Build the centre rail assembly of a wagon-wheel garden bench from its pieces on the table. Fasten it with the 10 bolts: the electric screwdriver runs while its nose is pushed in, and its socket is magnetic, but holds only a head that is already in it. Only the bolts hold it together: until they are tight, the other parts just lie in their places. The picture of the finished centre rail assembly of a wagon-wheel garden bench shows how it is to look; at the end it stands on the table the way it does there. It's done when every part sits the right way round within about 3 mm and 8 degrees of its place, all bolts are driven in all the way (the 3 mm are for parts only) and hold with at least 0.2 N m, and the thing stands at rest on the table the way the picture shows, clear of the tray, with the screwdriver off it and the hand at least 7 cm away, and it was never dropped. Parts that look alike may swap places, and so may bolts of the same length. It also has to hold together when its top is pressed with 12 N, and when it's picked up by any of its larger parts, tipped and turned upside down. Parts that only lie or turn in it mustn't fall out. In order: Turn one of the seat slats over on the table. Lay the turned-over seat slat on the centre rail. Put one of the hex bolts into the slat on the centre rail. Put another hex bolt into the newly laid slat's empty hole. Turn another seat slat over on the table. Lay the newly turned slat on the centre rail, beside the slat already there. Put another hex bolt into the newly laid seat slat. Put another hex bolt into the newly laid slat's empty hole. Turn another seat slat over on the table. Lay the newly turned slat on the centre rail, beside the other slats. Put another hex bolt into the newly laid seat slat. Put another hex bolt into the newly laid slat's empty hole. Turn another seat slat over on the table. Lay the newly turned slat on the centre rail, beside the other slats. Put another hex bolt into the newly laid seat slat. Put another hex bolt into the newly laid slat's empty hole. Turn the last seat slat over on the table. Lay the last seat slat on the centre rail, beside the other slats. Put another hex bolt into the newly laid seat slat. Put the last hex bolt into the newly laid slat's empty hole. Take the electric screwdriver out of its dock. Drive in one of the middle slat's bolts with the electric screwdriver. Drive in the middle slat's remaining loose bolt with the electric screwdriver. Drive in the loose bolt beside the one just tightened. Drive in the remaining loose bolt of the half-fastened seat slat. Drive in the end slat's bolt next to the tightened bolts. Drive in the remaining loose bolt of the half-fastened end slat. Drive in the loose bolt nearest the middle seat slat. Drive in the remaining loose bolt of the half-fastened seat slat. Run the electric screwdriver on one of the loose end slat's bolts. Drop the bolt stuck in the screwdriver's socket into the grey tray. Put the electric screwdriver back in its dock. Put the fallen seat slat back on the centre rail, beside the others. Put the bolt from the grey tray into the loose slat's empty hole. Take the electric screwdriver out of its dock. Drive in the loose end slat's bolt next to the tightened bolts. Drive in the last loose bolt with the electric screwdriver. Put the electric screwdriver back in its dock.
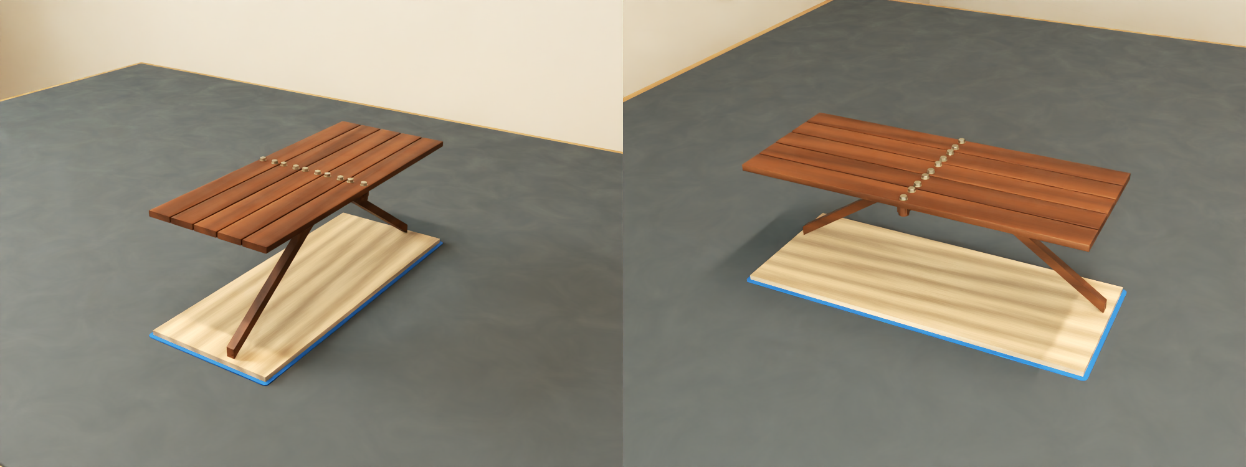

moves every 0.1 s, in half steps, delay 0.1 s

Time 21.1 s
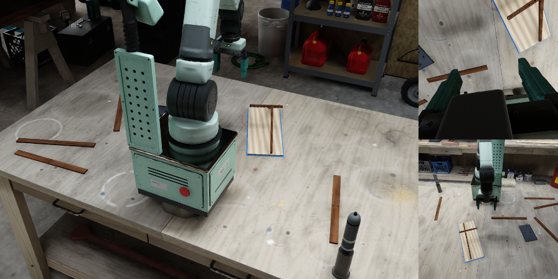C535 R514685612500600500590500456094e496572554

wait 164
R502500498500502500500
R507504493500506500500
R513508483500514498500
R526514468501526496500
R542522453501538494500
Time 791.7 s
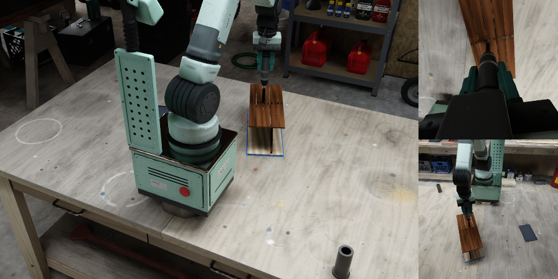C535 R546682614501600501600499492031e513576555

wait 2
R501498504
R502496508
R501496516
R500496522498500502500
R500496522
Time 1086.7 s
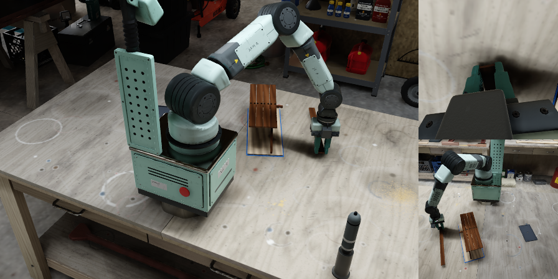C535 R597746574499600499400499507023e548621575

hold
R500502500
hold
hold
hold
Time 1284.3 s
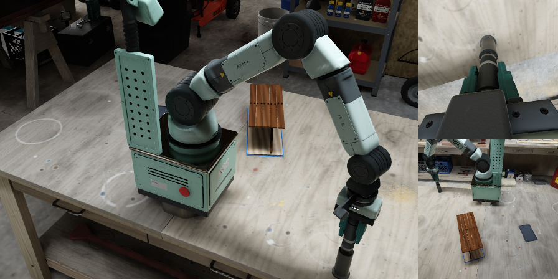C535 R585714445500600500582500443031e547595485

R500464500
R500444500
R502424500
R502408500
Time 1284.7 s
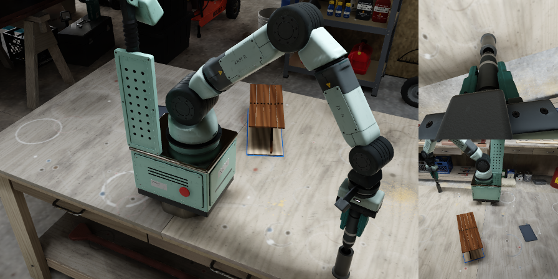C535 R585706446500600500582500443031e545592487

R500396498
R496394499
R494408520
R490432553498496500500
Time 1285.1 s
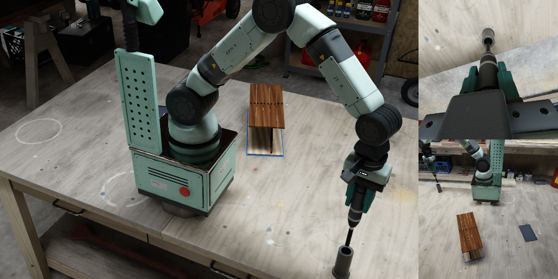C535 R585683447500600500582500443031e534581494

R488458582498494502500
R483476599498492502500
R479486610498492502500
R475492611496492503500
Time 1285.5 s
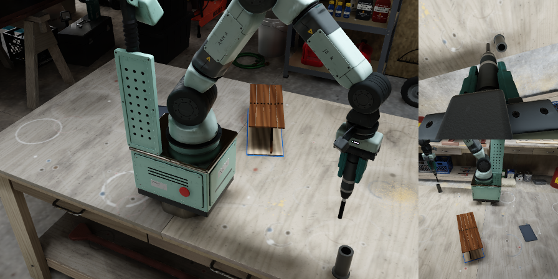C535 R582677463499600498585500447031e528575502

R474496613498492502500
R474498617498492502500
R476496615498492502500
R477496613498490502500
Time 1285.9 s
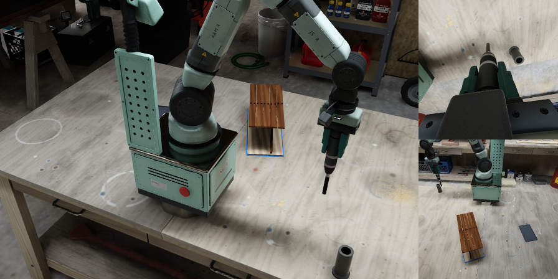C535 R576677490497600496588500452031e516569514

R481492610500490502500
R485490611500490502500
R485490611500490500500
R484494605500488500500
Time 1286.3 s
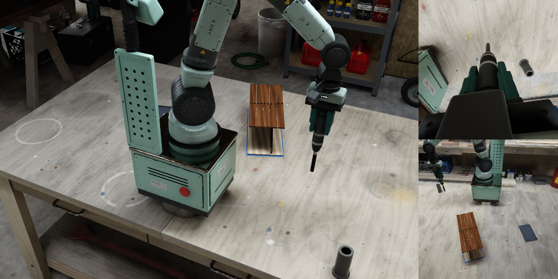C535 R572676510497600495591501458031e511567518

R480496606500488500500
R477496609500488500500
R477496613500488500500
R478496614502488500500
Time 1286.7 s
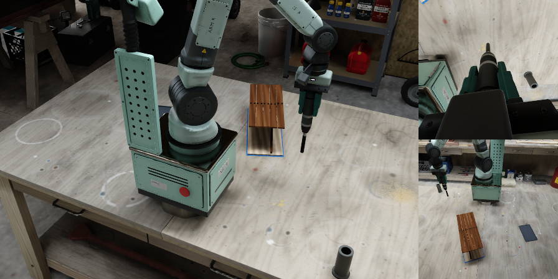C535 R567675535498600494594500467031e506566524

R477496613502488500500
R477496613502490500500
R479496608502490500500
R478496606502490500500
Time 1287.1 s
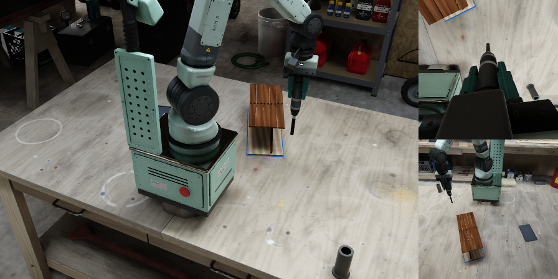C535 R563674555499600495596500473031e506566528

R477496611502488500500
R476494615502488500500
R478494616502490500500
R483494618504490499500
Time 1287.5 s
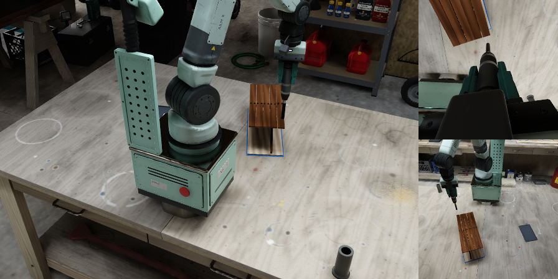C535 R558674582499600495598500482031e510569537

R482496616504490499500
R477496611504490499500
R476498605504492499500
R477500602504492499500
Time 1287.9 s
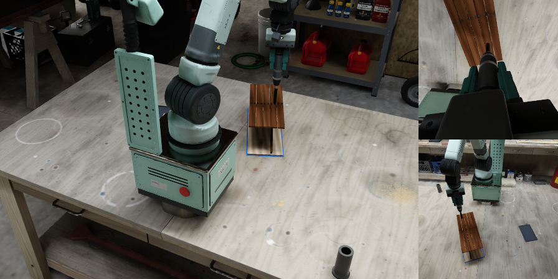C535 R553673605500600498599500489031e513573548

R480512585504492499500
R486524564
R491528536502498500500
R495524515
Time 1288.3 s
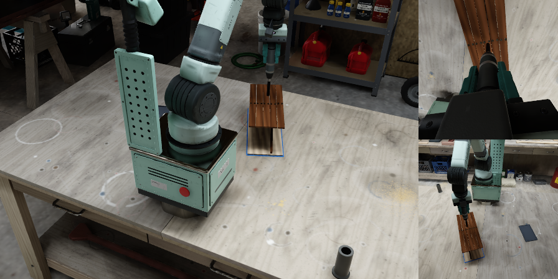C535 R550677618500600499600499493031e515577555

R498516500
R500506498
hold
hold
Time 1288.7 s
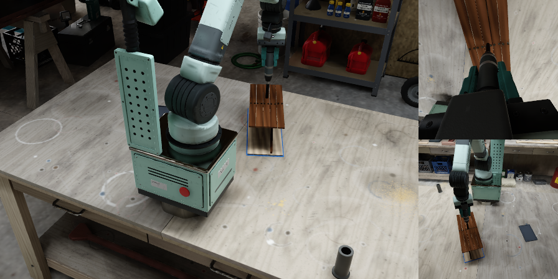C535 R550680619501600500600499493031e516579558

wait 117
R505500497
R513502493
R526502485
R540502476502500500500
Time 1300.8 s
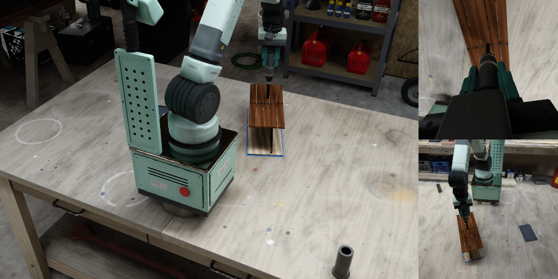C535 R551680618501600500600499493031e517579557

R549504470
R551506470502500500500
R539504480
R526502487
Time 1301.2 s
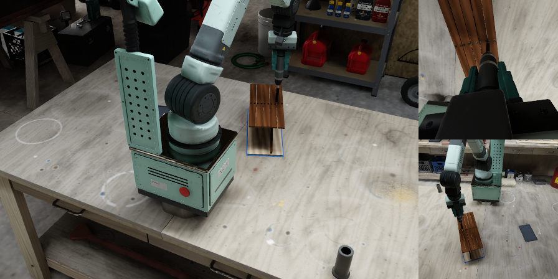C535 R560681613500600501600500493031e521579555

R513500493
hold
hold
hold
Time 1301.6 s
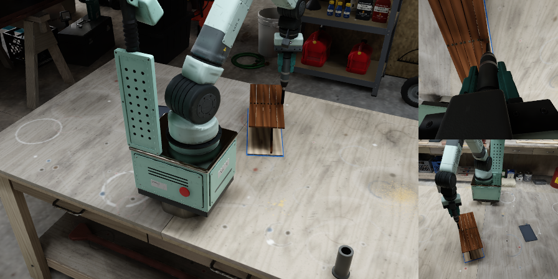C535 R564682611501600501600499493031e522580554

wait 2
R500500502
R500502502
R500506502
R500508500
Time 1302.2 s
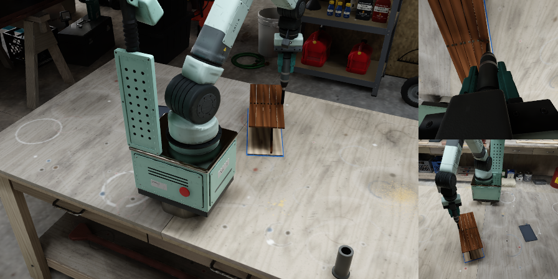C535 R564682611501600501600499493031e522580555

R500506500
R500504500
R500502502
R501498504
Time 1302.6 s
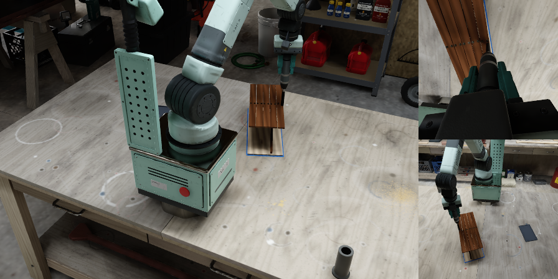C535 R564684612501600501600499493031e523581556

hold
R501496504
hold
R501498504
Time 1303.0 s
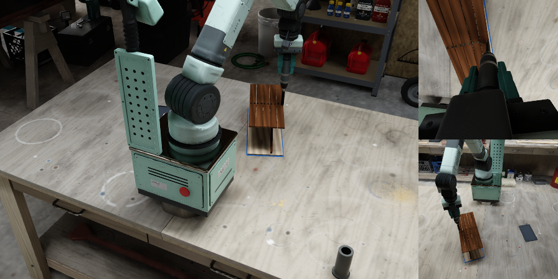C535 R564684612501600501600499493031e523581556

R501498504
hold
R500498502502500500500
R500500500
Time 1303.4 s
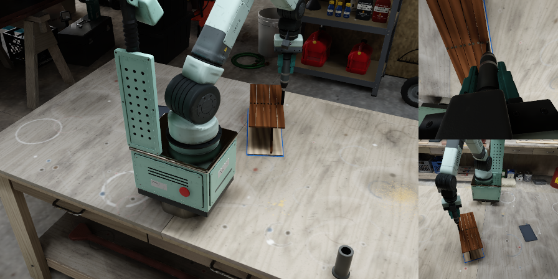C535 R564683613501600501600499493031e523581556

R500498498
R499498496
R499494496
R500490498
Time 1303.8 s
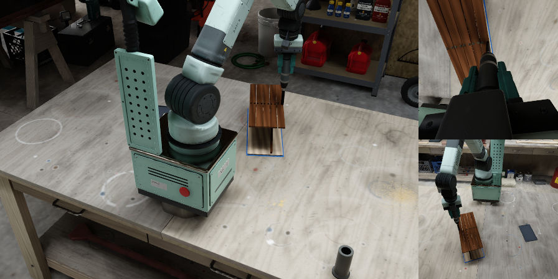C535 R564683612501600502600499493031e523581556

R498488500
hold
hold
hold
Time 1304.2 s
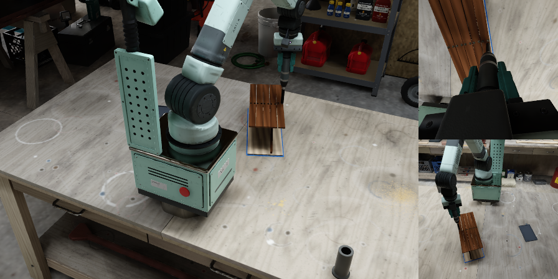C535 R563682612501600502600499493031e522580555

hold
hold
hold
hold
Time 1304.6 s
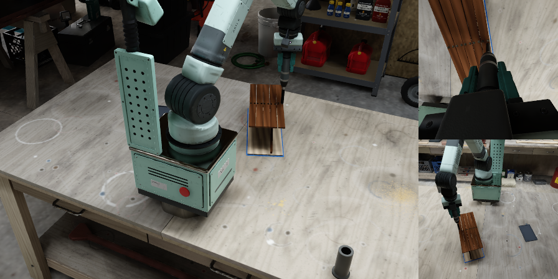C535 R563682612501600502600499493031e522580555

R499496504
R498494513
R496494521498500500500
R495496525
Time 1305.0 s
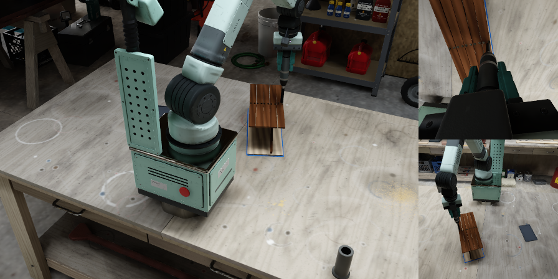C535 R563681614501600501600499493031e522580556

R494498522
R497498515
R500498508
hold
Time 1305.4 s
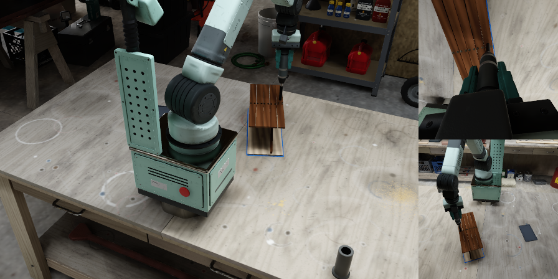C535 R562681618501600501600499493031e523582559

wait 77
R500498498
R497500495
R493500493498500500500
R492500491
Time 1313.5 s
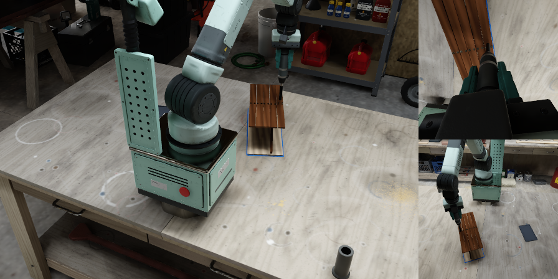C535 R562681618501600501600499493031e522582558

R492500491
R494502491
R493504493
hold
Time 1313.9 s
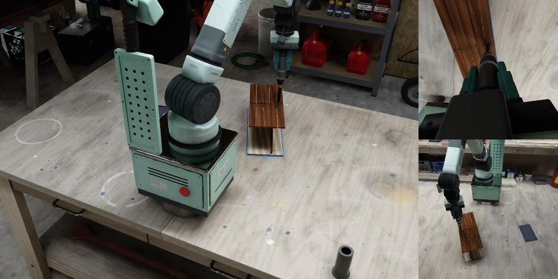C535 R561682616501600500600499493031e522581558

hold
hold
hold
R500500502
hold
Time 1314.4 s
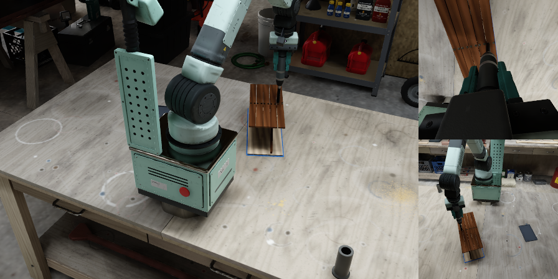C535 R560682615501600500600499493031e521581557

R502500500
hold
R502500500
hold
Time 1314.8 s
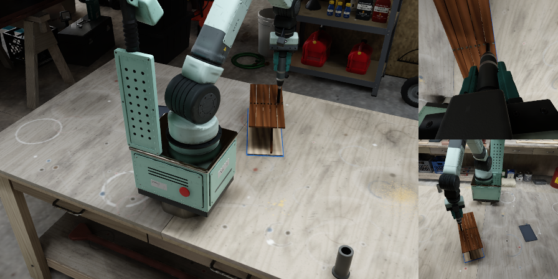C535 R560683616501600500600499493031e522581558

R500500500
R500502500
R500498500
hold
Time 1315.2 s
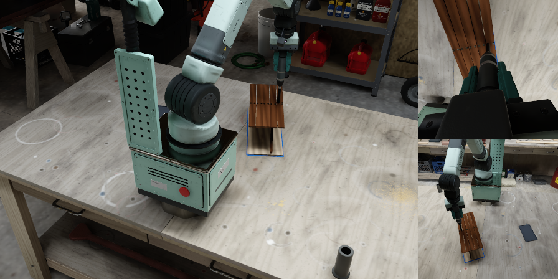C535 R560683616501600500600499493031e522581558

hold
hold
hold
hold
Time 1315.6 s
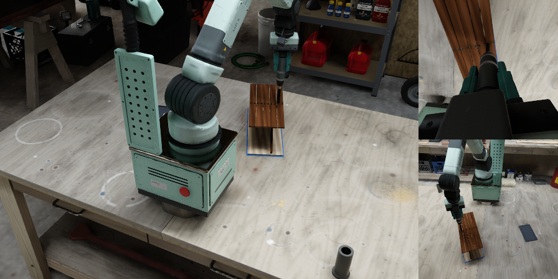C535 R560683616500600500600500493031e522581558

hold
hold
hold
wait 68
R500500500
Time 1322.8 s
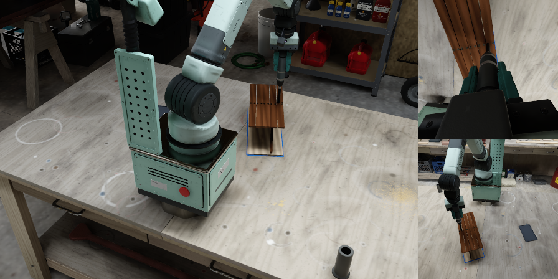C535 R560683616500600500600499493031e522581558

R498502500
R500504500
R500506500
R500508498
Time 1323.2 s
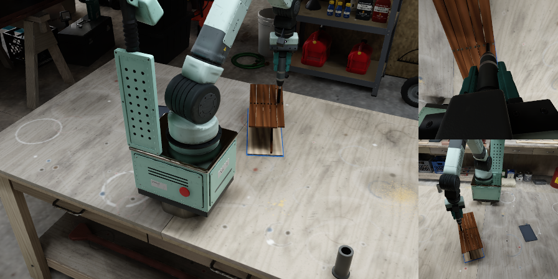C535 R561683616501600500600499493031e522581558

R500508498
R500508498
hold
hold
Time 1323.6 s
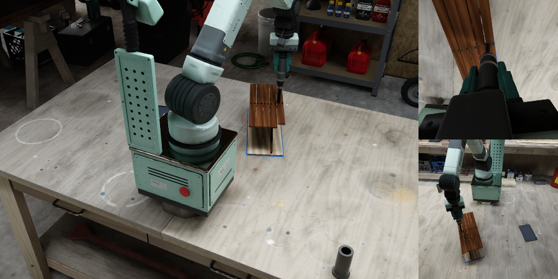C535 R561684616501600501600499493031e522581558

R498508498
hold
R497508496
R497508496
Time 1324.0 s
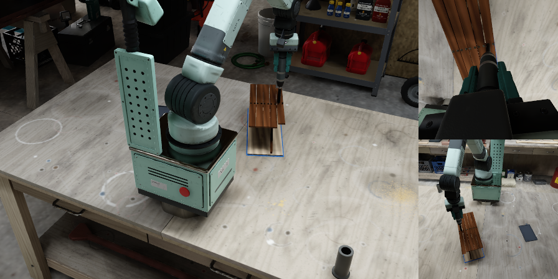C535 R561684616501600501600499493031e522581558

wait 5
R497508496
hold
R497510496
hold
hold
hold
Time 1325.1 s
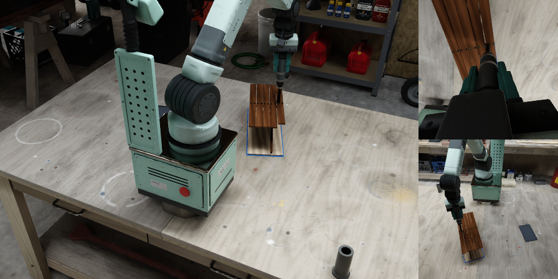C535 R560684616502600501600499493031e522581558

hold
R498510498
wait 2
R497512496
hold
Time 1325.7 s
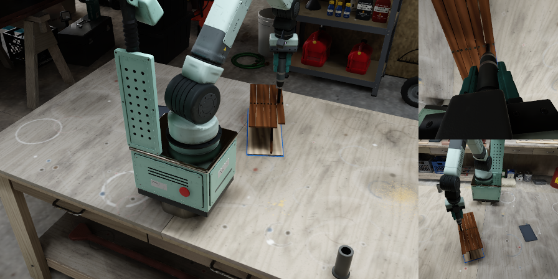C535 R560684616502600501600499493031e522581558

hold
R498514498
hold
hold
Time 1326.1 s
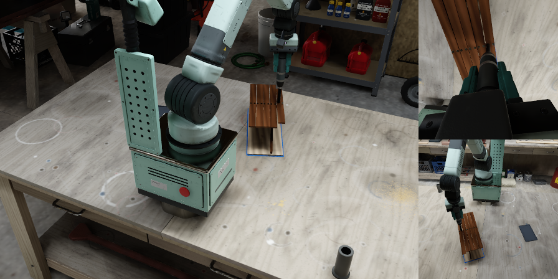C535 R561684616501600501600499493031e522581558

hold
hold
R497514496
hold
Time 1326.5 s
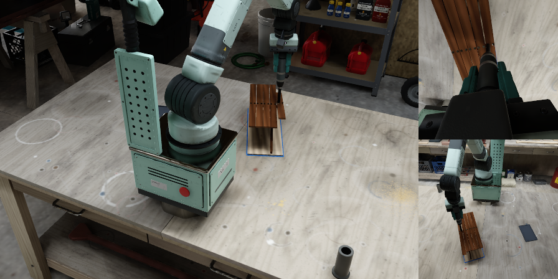C535 R561684616502600501600498493031e522581558

hold
hold
hold
R497516496
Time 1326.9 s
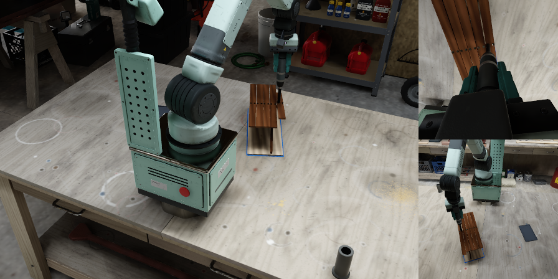C535 R561684616502600501600498493031e522581558

hold
hold
hold
R497518496
hold
hold
hold
R497520496
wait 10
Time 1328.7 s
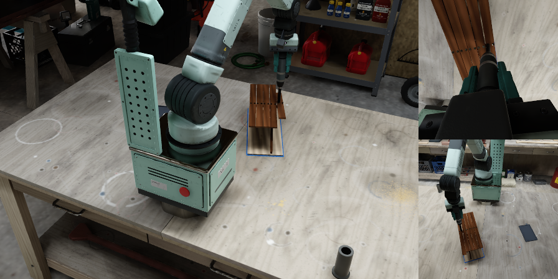C535 R561684616501600501600499493031e522582558

hold
hold
hold
hold
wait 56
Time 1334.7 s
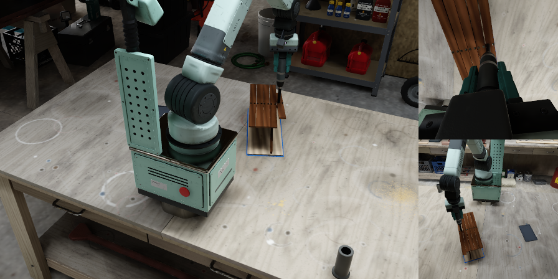C535 R561684616501600501600499493031e522582558

hold
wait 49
R495518495
hold
R495516495
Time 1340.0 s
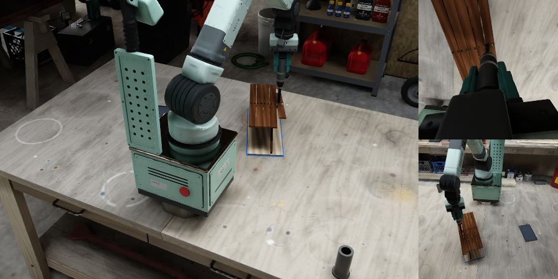C535 R561684616502600501600498493031e522581558

R497514496
R497512496
R497510496
R497508496
hold
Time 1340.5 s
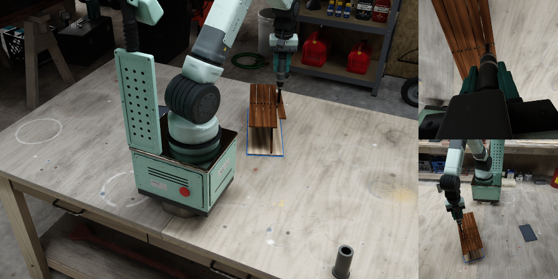C535 R561684616502600501600498493031e522581558

R497506496
R497506496
R497504496
hold
R497504495
hold
